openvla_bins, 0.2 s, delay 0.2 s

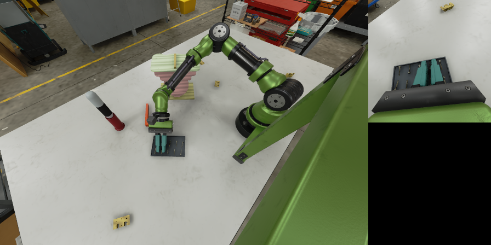R -98 112 525, -3 99 14, -100 -4 2, 13. Camera 1291, 0 -51 -86

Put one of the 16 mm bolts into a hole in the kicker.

128 128 128 128 128 128 26
